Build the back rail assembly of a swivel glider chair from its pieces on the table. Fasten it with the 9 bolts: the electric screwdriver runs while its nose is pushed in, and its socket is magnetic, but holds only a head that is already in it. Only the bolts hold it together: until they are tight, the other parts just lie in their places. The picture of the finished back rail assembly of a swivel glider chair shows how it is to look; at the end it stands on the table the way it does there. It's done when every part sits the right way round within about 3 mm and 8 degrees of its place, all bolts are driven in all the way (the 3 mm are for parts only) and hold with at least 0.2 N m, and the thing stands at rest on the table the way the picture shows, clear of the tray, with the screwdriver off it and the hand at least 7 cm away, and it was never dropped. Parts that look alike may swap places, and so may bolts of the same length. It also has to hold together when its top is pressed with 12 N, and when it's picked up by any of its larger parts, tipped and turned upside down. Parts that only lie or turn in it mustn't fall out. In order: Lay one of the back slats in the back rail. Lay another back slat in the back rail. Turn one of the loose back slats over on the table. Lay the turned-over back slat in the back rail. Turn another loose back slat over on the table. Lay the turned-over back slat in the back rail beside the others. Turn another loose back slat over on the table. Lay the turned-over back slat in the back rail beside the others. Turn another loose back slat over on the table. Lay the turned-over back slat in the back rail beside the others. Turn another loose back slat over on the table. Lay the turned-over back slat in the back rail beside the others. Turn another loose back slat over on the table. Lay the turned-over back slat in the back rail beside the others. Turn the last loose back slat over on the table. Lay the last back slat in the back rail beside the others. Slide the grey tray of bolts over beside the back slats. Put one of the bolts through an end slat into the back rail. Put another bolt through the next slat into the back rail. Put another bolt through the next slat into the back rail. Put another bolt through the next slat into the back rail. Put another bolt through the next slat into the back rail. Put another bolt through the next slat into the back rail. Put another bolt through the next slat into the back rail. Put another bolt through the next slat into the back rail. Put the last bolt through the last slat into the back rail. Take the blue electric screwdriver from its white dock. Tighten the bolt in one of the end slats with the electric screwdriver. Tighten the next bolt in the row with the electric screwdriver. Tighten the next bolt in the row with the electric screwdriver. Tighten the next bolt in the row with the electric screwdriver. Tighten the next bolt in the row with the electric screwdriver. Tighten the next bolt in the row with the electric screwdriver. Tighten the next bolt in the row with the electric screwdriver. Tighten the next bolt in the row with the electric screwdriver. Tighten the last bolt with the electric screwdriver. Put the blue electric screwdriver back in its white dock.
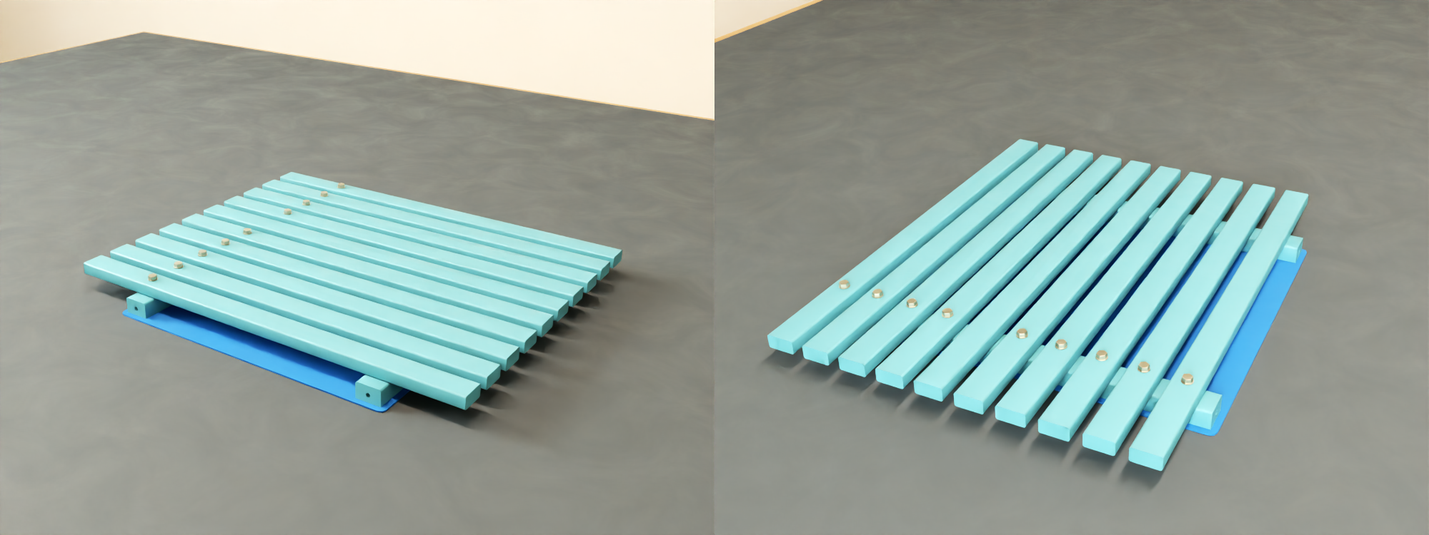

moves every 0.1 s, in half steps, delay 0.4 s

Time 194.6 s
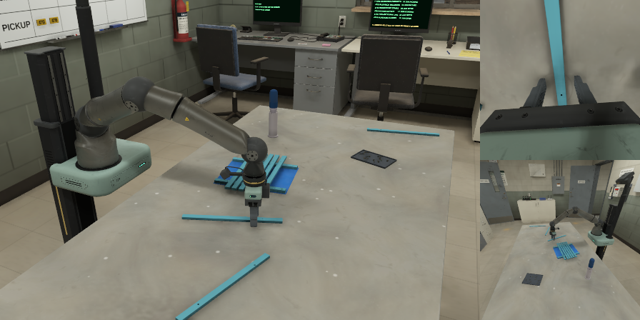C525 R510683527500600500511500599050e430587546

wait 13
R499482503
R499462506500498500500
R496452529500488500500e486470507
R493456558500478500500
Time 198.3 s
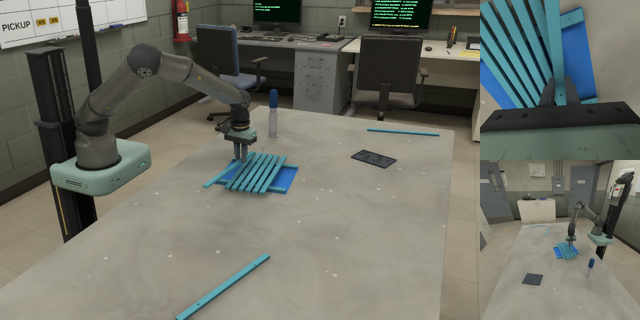C525 R500671609500600501413500550017e431568567

R496502527500488500500
hold
R500500500
R500500500
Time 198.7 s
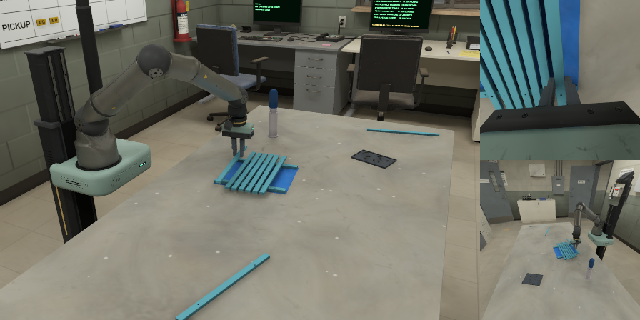C525 R498673626500600501404500529017e437569574

hold
hold
hold
hold
hold
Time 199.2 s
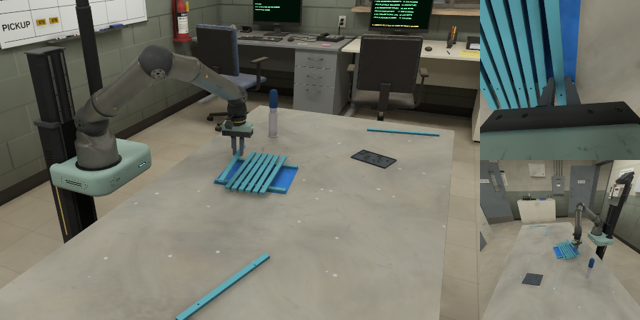C525 R497673628500600501403500526017e438570575

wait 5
R500504500
R501516502
R502526503
R501526502
R500522500
R500516500
R500508500
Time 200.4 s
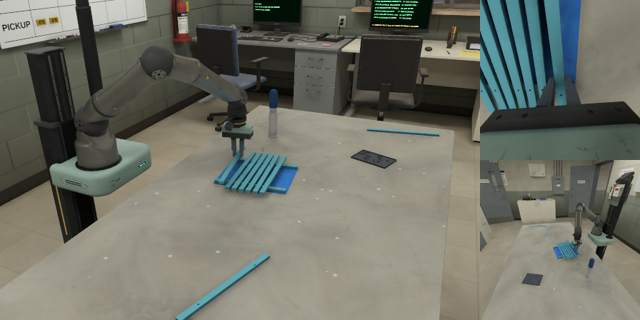C525 R498675628500600501403500526017e438571575

R500504500
hold
hold
hold
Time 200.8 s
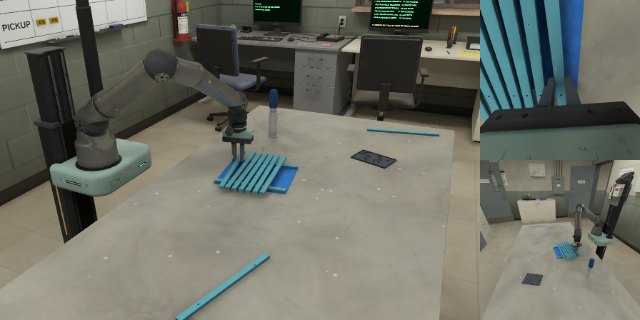C525 R498680628500600501403500526017e441573576

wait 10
R500502500502500499515
R500502500502500499508
R500500500
hold
R501494502
R501482502
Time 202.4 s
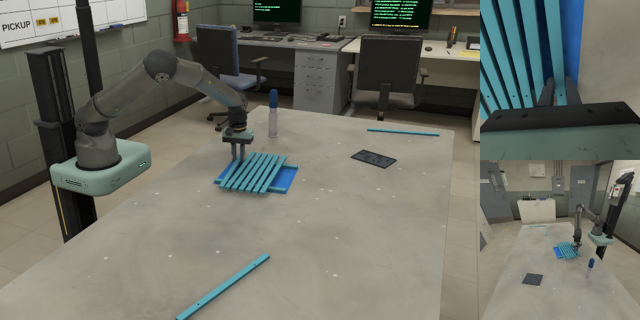C525 R498680628500600501403500526032e441573576

R504476499498500497500
R513482494496504486500
R517490493495508482540
R509494496497504488540
